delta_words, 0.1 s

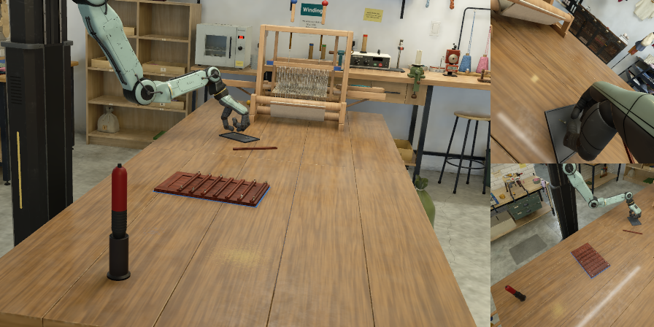R -6 546 2369, -3 100 0, 100 3 1, 0, tips 22 42 129, 24 71 130, 8 53 89, -14 49 80. Base. Camera 566, 2 28 96, 100 -7 0

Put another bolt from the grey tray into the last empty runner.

R left 1 down 3 away 1 cw 2 open 1t500500500i500500500m500500500r500500500 B500500500
